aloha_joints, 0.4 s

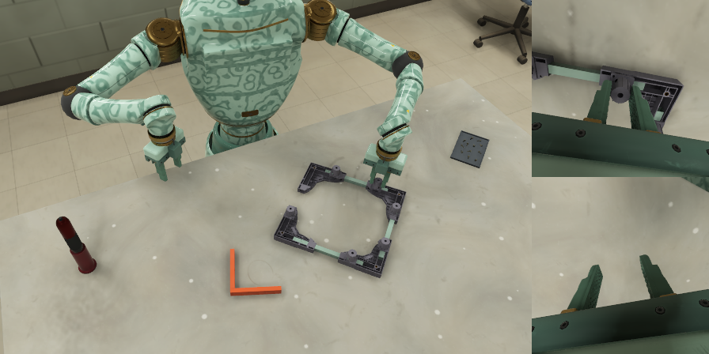R joints 79 61 -57 120 135 -134 60, 450 -290 152, 0 0 -100, -71 71 0, 52. L joints 81 51 -73 91 111 -107 32, 550 311 47, 0 -2 -100, 64 77 -2, 25. Torso joints 225. Base. Camera 1338 -238 1086, -64 16 -75, 24 97 0
[1.410, 0.897, -1.281, 1.587, 1.942, -1.870, 0.560, 0.23, 1.372, 1.058, -0.989, 2.094, 2.355, -2.342, 1.048, 0.47, 0.225, 0.000, 0.000, 0.000]

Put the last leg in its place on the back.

[1.405, 0.896, -1.280, 1.585, 1.935, -1.864, 0.557, 0.00, 1.372, 1.058, -0.990, 2.094, 2.355, -2.342, 1.048, 0.47, 0.225, 0.000, 0.000, 0.000]
